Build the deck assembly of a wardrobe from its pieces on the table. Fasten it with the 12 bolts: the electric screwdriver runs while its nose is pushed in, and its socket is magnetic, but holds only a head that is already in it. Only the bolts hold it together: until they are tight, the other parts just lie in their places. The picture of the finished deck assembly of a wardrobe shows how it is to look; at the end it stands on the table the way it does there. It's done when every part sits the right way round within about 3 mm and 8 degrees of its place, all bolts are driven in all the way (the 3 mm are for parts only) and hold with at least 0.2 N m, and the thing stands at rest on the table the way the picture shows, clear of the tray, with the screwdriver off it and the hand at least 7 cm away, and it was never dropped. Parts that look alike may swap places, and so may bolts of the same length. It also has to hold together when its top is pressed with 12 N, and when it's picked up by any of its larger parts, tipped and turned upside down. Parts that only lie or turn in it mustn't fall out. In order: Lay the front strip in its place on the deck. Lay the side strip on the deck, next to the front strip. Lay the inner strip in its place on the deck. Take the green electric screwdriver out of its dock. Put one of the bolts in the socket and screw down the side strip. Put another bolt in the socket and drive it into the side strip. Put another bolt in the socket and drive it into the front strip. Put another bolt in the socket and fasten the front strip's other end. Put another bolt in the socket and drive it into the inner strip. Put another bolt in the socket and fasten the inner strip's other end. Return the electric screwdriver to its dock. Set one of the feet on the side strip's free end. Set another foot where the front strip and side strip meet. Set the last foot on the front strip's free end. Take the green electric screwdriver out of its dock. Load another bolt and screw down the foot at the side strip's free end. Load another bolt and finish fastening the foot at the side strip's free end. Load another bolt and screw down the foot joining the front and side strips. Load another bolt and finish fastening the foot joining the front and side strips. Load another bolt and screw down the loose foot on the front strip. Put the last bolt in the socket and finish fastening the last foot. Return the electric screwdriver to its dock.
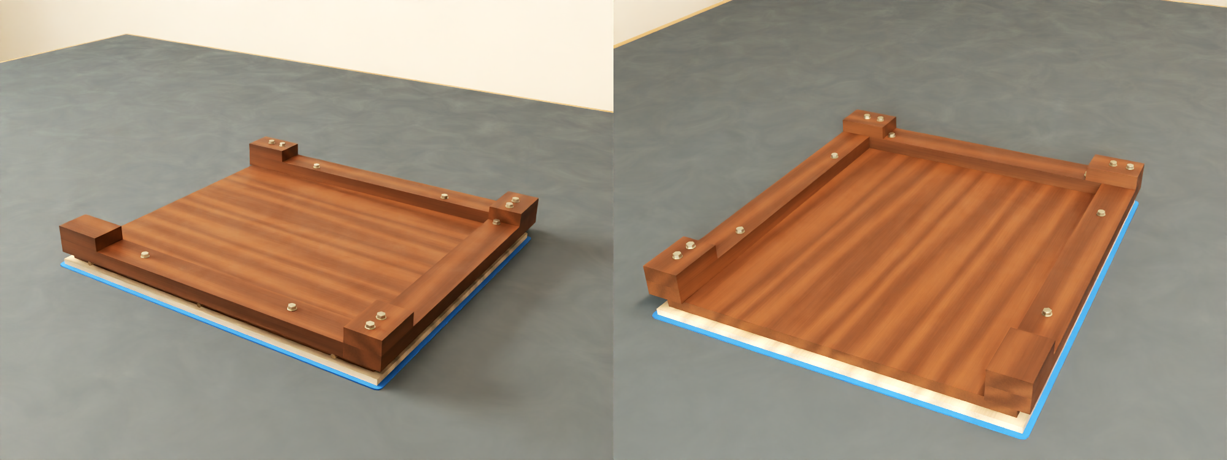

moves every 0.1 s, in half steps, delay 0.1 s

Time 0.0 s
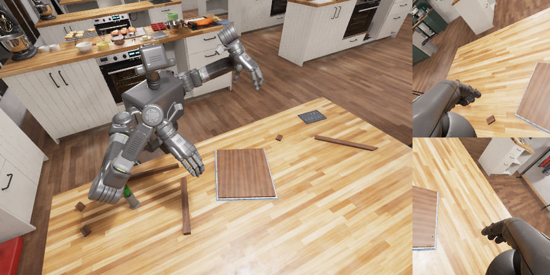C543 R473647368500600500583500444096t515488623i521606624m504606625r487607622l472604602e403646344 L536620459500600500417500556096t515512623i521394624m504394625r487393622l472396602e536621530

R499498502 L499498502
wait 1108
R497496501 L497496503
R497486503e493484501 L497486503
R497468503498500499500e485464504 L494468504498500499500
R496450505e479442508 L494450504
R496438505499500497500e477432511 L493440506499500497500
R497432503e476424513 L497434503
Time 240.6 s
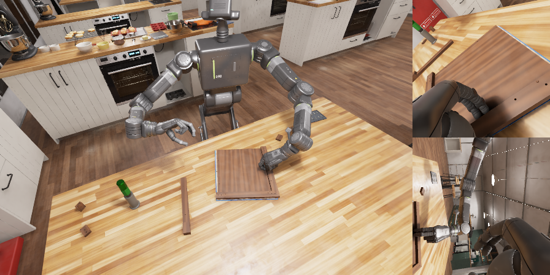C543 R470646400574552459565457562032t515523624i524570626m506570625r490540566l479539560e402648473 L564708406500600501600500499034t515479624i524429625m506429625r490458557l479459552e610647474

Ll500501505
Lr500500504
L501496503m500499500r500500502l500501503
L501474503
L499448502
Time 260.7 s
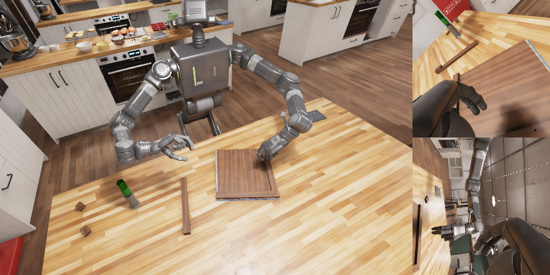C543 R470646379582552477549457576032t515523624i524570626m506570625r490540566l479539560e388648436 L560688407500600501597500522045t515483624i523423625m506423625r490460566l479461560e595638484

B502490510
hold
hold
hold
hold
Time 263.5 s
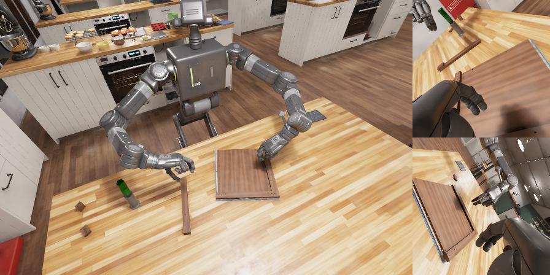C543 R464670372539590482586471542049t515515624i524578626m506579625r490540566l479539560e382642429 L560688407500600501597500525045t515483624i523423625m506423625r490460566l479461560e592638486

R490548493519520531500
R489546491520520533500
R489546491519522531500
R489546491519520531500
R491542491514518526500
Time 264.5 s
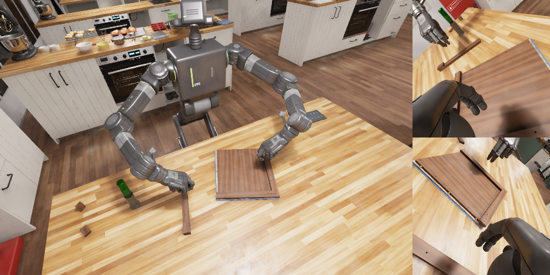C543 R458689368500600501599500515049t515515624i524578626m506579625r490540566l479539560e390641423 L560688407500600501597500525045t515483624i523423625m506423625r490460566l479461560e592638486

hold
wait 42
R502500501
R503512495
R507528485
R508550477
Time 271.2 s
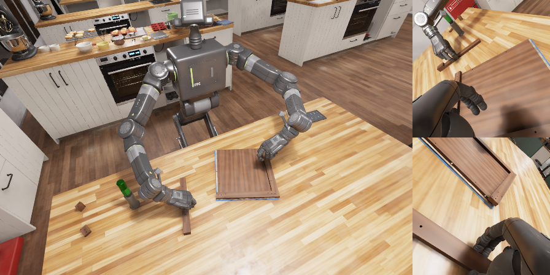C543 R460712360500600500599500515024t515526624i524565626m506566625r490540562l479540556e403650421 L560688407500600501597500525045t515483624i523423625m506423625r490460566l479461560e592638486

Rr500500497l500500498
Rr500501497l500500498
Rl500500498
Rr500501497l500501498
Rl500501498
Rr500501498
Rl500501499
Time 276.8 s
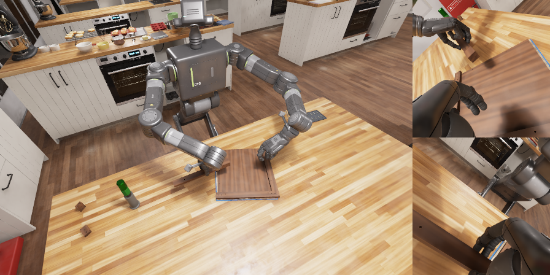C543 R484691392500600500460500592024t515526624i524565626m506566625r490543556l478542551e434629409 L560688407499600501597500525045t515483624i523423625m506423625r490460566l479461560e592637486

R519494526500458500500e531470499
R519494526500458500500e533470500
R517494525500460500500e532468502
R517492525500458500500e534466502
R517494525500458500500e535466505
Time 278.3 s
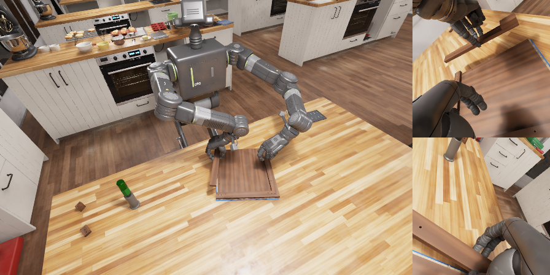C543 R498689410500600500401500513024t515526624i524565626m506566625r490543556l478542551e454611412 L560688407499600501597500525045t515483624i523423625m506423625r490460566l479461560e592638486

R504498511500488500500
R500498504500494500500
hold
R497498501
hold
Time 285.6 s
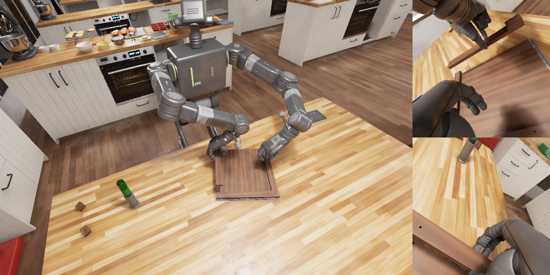C543 R499694412500600499400500502024t515526624i524565626m506566625r490543556l478542551e457613412 L560688408499600501597500525045t515483624i523423625m506423625r490460566l479461560e592637486

R497554503
R497536501
R497524501501500498500
R498514499
R498510499
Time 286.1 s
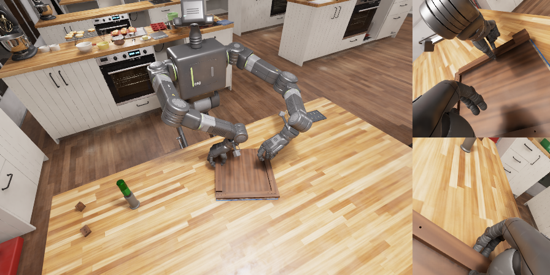C543 R499706412500600499400500503024t515526624i524565626m506566625r490543556l478542551e459621413 L560688407499600501597500525045t515483624i523423625m506423625r490460566l479461560e592637486

R498506499
R498506499
R497504501
R497504501
Ri498489497m500494498
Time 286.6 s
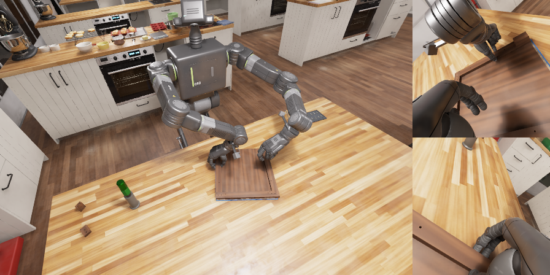C543 R499709412500600499400501503022t515528624i524565626m506564625r490543556l479542551e459622413 L560688407499600501597500525045t515483624i523423625m506423625r490460566l479461560e592637486

hold
hold
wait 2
Re492522498
hold
hold
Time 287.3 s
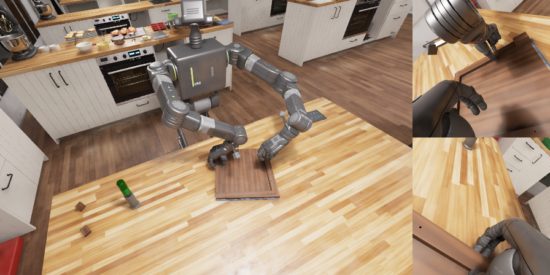C543 R499709412501600499400501503021t515528624i524565626m506564625r490543556l479542551e458623413 L560689408499600501597500525045t515483624i523423625m506423625r490460566l479461560e592638486

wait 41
Rt501516495
hold
hold
Rt501516496
hold
hold
hold
hold
hold
hold
hold
Rm500495499
Rt502516496i498490497m500494498
R499500502
R499498502t501509498i499495499m500497499
Rt500501500i500499500m500499500
Rt500499500i500501500m500501500
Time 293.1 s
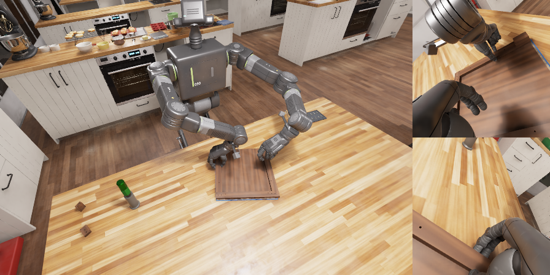C543 R499709412501600499400501503022t515528624i524565626m506564625r490543556l479542551e458625413 L560689407499600501597500525045t515483624i523423625m506423625r490460566l479461560e592638486

Rt500498500i500501500m500502500
Rt500498500i500502500m500502500
Rt500498500i500502500m500503500
Rt500492500i500509500m500508500r500499503l500499503
Rt500489500i500509500m500509500r500499505l500499504
Rt500488499i500507499r500499506l500499504
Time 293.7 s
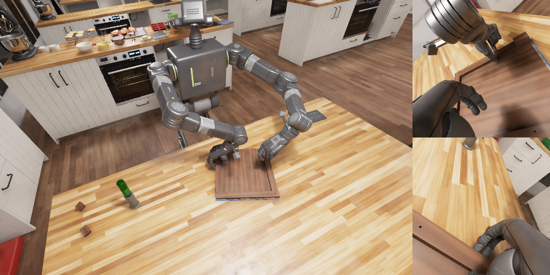C543 R499709412501600499400501503030t515524624i524569626m506569625r490542556l479542552e458625413 L560688407499600501597500525045t515483624i523423625m506423625r490460566l479461560e592638486

Rt500493500r500499506l500499504
Rt501500500r500499505l500499504
Rt500503500r500499504l500499504
R497486501t500504500
R497462501
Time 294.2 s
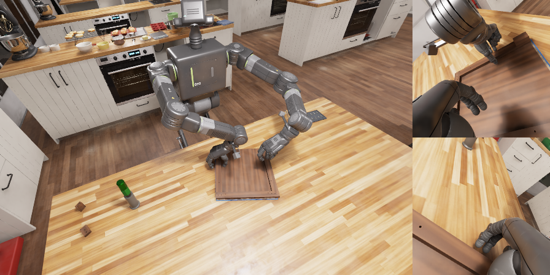C543 R499709412501600499400501503046t515515624i524576625m506576625r490541565l479540558e458625413 L560688407499600501597500525045t515483624i523423625m506423625r490460566l479461560e592638486

R497436501
R499418502
R497416501
R498428499
R497454501
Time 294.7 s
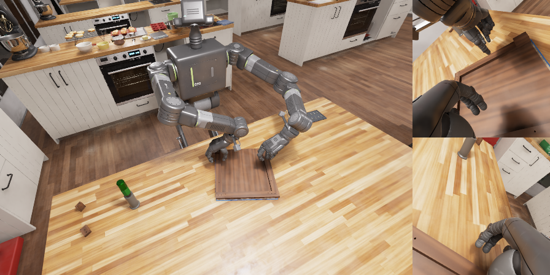C543 R499695412501600499400501503044t515517624i524576625m506576625r490540566l479539560e455616412 L560688407499600501597500525045t515483624i523423625m506423625r490460566l479461560e592638486

R499476502
hold
hold
hold
Re493528497
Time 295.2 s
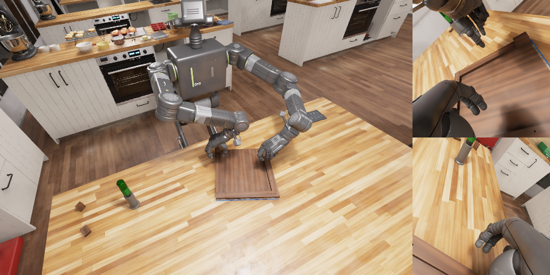C543 R499689412501600499400501503044t515517624i524576625m506576625r490540566l479539560e454613411 L560689407499600501597500525045t515483624i523423625m506423625r490460566l479461560e592638486

hold
hold
hold
hold
hold
hold
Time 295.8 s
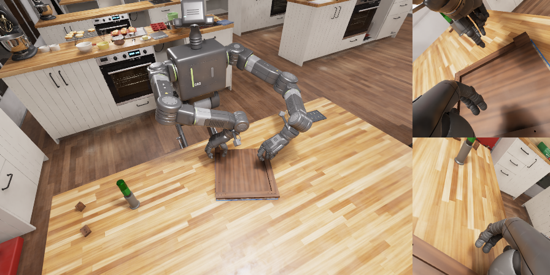C543 R499689412501600499400501503044t515517624i524576625m506576625r490540566l479539560e453616411 L560688407499600501597500525045t515483624i523423625m506423625r490460566l479461560e592638486

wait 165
B500501500
B500510500
B500524499
B499539498
B499547499
B499548499
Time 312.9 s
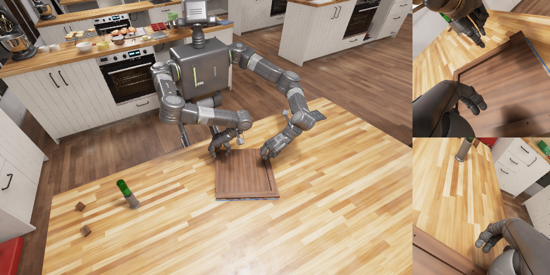C543 R505689415501600500400501503044t515517624i524576625m506576625r490540566l479539560e460616415 L566688410500600501597500525045t515483624i523423625m506423625r490460566l479461560e600638489

B499541499
B499528499
hold
hold
hold
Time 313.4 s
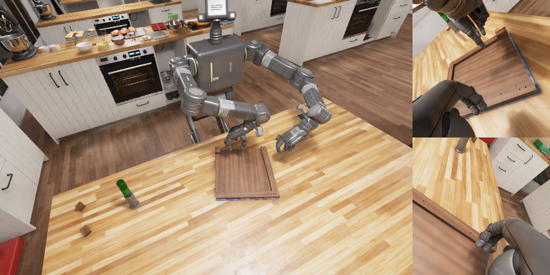C543 R523689424500600499400500504044t515517624i524576625m506576625r490540566l479539560e475616422 L584689419499600501597501525045t515483624i523423625m506423625r490460566l479461560e615638496

hold
hold
hold
hold
hold
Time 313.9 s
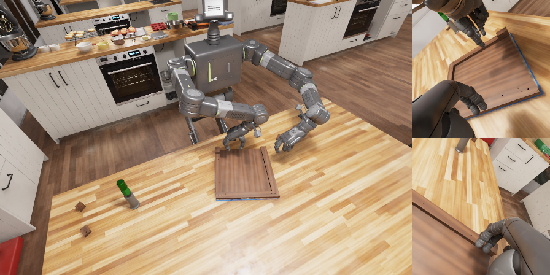C543 R522689423500600499400500504044t515517624i524576625m506576625r490540566l479539560e475616422 L583689418499600501597500525045t515483624i523423625m506423625r490460566l479461560e615638496

hold
hold
hold
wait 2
Rt502501500
Rt520508500i499501497m500501499r500500502
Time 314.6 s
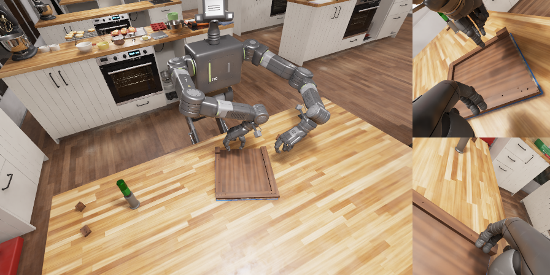C543 R522689423500600499400501504044t515517624i524576625m506576625r490540566l479539560e475616422 L583689418499600501597500525045t515483624i523423625m506423625r490460566l479461560e615638496

Rt544531491i499498491m500506496r499501509l499500505
Rt551552474i499504485m499502490r498514527l496506515
Rt531567458i500504486m499506491r497528534l491518527
Rt507555461i500506491m499503491r498532528l492527525
Rt497529477i500504495m499506495l493520515
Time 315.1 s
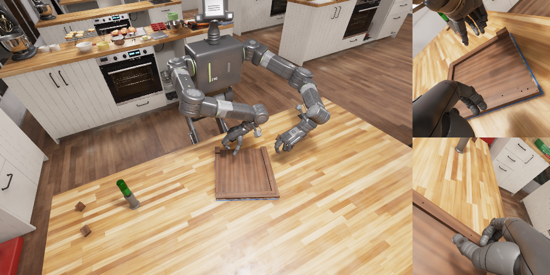C543 R522689423501600499400501504000t570564603i523578611m505579616r488551591l476545575e475616422 L583688418499600501597500525045t515483624i523423625m506423625r490460566l479461560e615638496

Rt495510492i500501497m500503497r500512505l495512505
Rt497502499r500507502l498506502
Rt498501501
Rt499501500
hold
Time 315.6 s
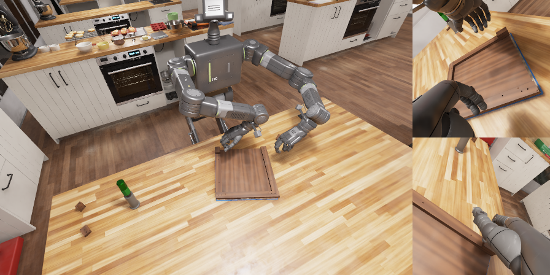C543 R522689423501600499400501504000t565595580i523580605m505584612r487577606l468568591e475616422 L583688418499600501597500525045t515483624i523423625m506423625r490460566l479461560e615638496

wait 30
R499498502501502498500
R498496504502506496500e498494499
R498496508503514493500
R499492513505522489500
R501492518507530485500
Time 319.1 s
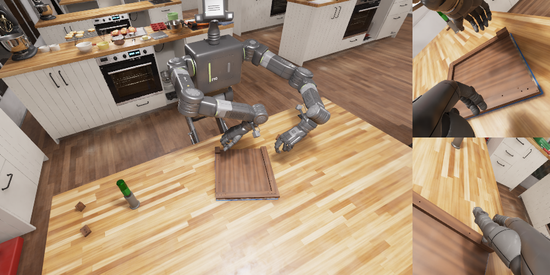C543 R522688424504600500401504510000t564595580i523580605m505584612r487578606l468569591e475615422 L583688418499600501597500525045t515483624i523423625m506423625r490460566l479461560e615638496

R501492522510534483500
R501492522511536481500
R499490522511538481500
R499490522508538482500
R501490522508538482500e454502494
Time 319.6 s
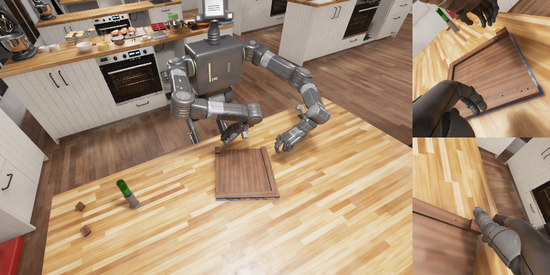C543 R523687429519598505409516538000t564595580i523580605m505584612r487578606l468569591e466617420 L583688418499600501597500525045t515483624i523423625m506423625r490460566l479461560e615638496

R501492522511536481500
R501490522511538481500
R500492524511538481500
R501492522509538480500
R502492521509536480500
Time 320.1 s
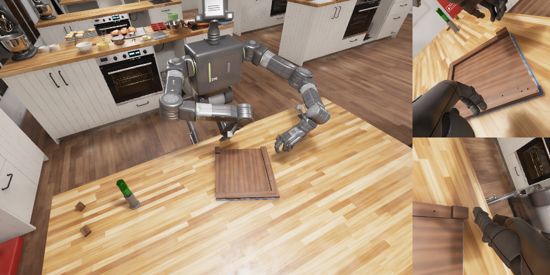C543 R524685434535594503429524566000t564595580i523580605m505584612r487578606l468569591e454619419 L582688418499600501597500525045t515483624i523423625m506423625r490460566l479461560e615638496

R503492523511536481500
R502490525510536483500
R502490525510538483500
R502490525509538480500
R502492525509538480500
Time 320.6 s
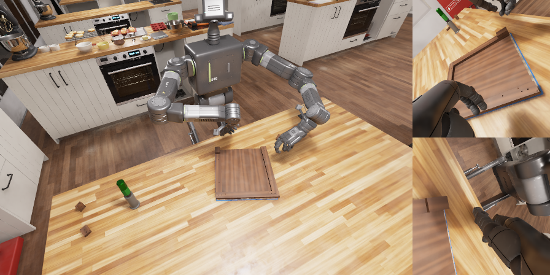C543 R525683439549587497456527586000t564595580i523580605m505584612r487578606l468569591e442622420 L582688418499600501597500525045t515483624i523423625m506423625r490460566l479461560e615638496

R503492523509536480500
R504492526511536481500
R504492526511536481500
R504490526511538481500
R503490523509538480500e456504515
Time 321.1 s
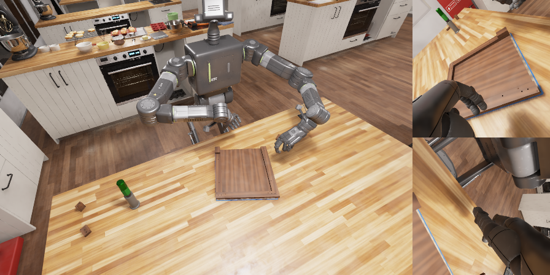C543 R527682445560579487489524596000t564595580i523580605m505584612r487578606l468569591e429625423 L582688418499600501597500525045t515483624i523423625m506423625r490460566l479461560e615638496

R504490526508536482500
R503490523511534481500
R500488515514532480500
R494488504517530477500
R486486492521524474500
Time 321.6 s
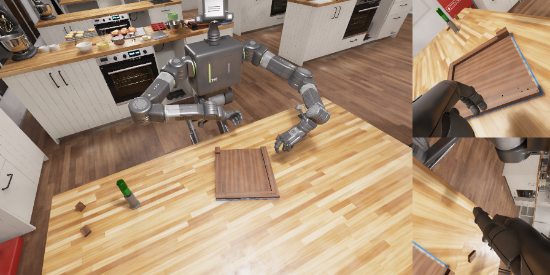C543 R528679448566571475521514597000t564595580i523580605m505584612r487578606l468569591e419627427 L582688418499600501597500525045t515483624i523423625m506423625r490460566l479461560e615638496

R482484481524520471500
R479484475526518472500
R478482472527516470500
R477482474525516470500
R478482472525516470500
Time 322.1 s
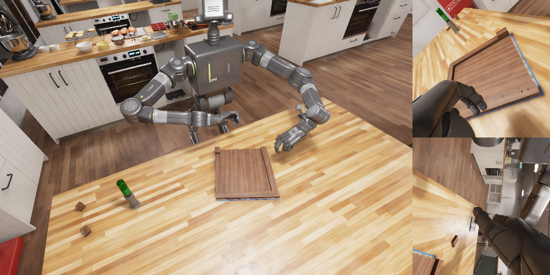C543 R523675444577559477537487592000t564595580i523580605m505584612r487578606l468569591e405633437 L582688418499600501597500525045t515483624i523423625m506423625r490460566l479461560e615638496

R479480473527518470500
R480480471527516470500
R480482471527516470500
R480482471525516470500
R480482471525518470500
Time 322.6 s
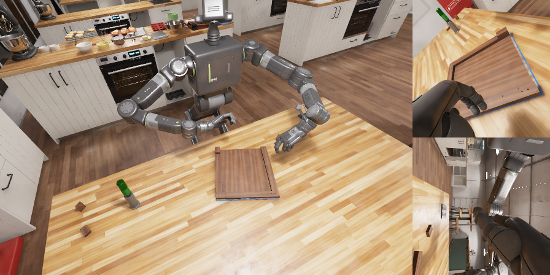C543 R519670436587544477542458581000t564595580i523580605m505584612r487578606l468569591e397641447 L582688418499600501597500525045t515483624i523423625m506423625r490460566l479461560e615638496

R482482472525518470500
R481482474527518470500
R481484474527516470500
R481482474527516470500
R481482474527518470500
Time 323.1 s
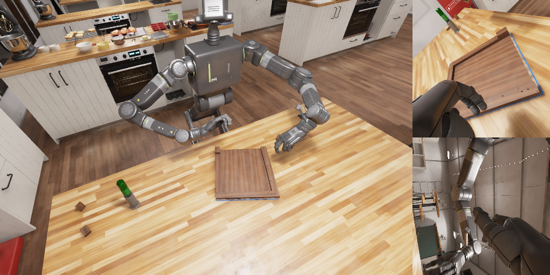C543 R514666429592528473539433563000t564595580i523580605m505584612r487578606l468569591e393648455 L582688418499600501597500525045t515483624i523423625m506423625r490460566l479461560e615638496

R479480473527518470500
R479482473524518471500
R480482476525516470500
R482482476527516470500
R482482476527518470500
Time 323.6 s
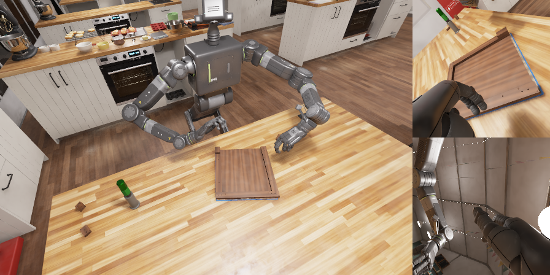C543 R509661422593512464527413541000t564595580i523580605m505584612r487578606l468569591e393655462 L582688418499600501597500525045t515483624i523423625m506423625r490460566l479461560e615638496

R484480477526518472500
R484480477527518470500
R483478475525516470500
R482480476525518470500
R480482476526518472500
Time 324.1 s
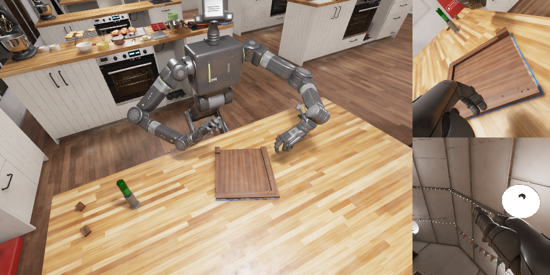C543 R505656415588499453508402517000t564595580i523580605m505584612r487578606l468569591e395664469 L582688418499600501597500525045t515483624i523423625m506423625r490460566l479461560e615638496

R482482476526518472500e520534533
R482480472527516470500
R484480473527518470500
R483482475527518470500
R482480476527518470500
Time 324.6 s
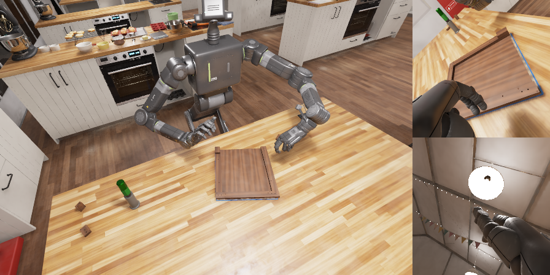C543 R500652408579491440485401495000t564595580i523580605m505584612r487578606l468569591e400673476 L582688418500600501597500525045t515483624i523423625m506423625r490460566l479461560e615638496

R482478476527516470500
R482478476526516472500
R482478476526518472500
R480478476524518471500
R473482477525518470500
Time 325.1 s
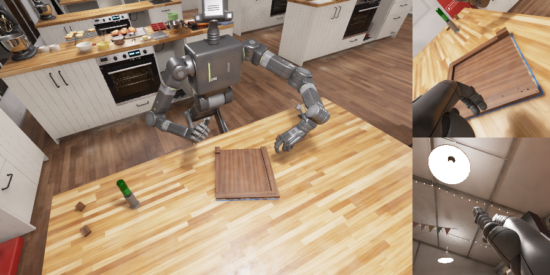C543 R495647401567488427461411478000t564595580i523580605m505584612r487578606l468569591e410684486 L582688418500600501597500525045t515483624i523423625m506423625r490460566l479461560e615638496

R460490477524518471500e552532539
R441500480524520471500
R421510479522520475500
R405520481521520474500
R395526480521520474500e493498539
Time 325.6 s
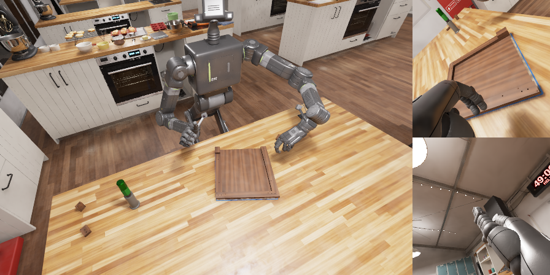C543 R481647395553490416438428470000t564595580i523580605m505584612r487578606l468569591e421691496 L582688418499600501597500525045t515483624i523423625m506423625r490460566l479461560e615638496

R395526480521520474500
R395526480521520474500
R395526480521522474500
R397526479520522476500
R396524477518520475500
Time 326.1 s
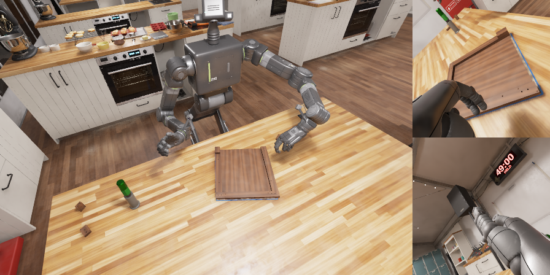C543 R455654389537495407419448471000t564595580i523580605m505584612r487578606l468569591e420690505 L582688418499600501597500525045t515483624i523423625m506423625r490460566l479461560e615638496

R394526478516516474500
R392528481514514475500
R393528484511512476500
R392528486508510477500
R394530487506508478500
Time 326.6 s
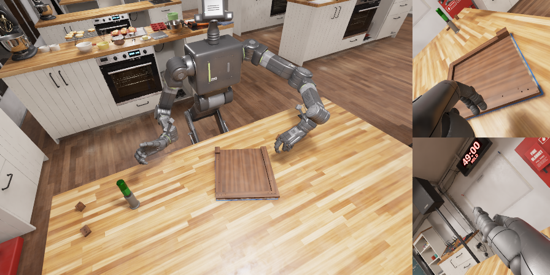C543 R429661384525500403408469476000t564595580i523580605m505584612r487578606l468569591e416688507 L582688418499600501597500525045t515483624i523423625m506423625r490460566l479461560e615638496

R409528491505508480500
R447516495
R482504501
R499498502500500500500
hold
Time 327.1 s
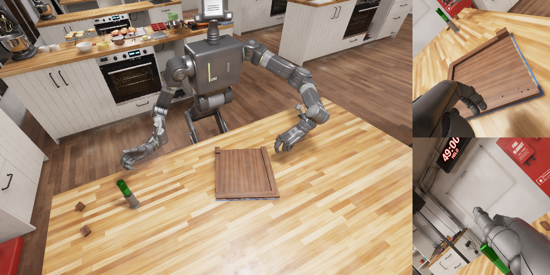C543 R414665383522499402404480479000t564595580i523580605m505584612r487578606l468569591e412686508 L582688418500600501597500525045t515483624i523423625m506423625r490460566l479461560e615638496

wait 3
R498500499
R468508494502502492500
R429520487503506484500
R403526486504508478500
R400528487506506478500
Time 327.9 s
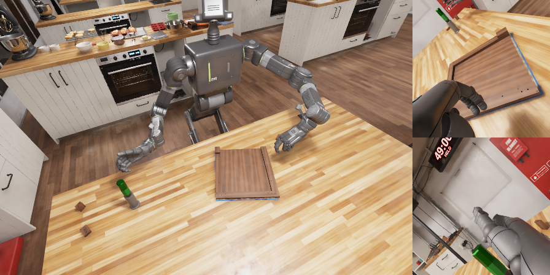C543 R406668381519499402403486481000t564595580i523580605m505584612r487578606l468569591e410685508 L582688418499600501597500525045t515483624i523423625m506423625r490460566l479461560e615638496

R422520493503504484500
R447512495503504488500
R474504499
hold
hold
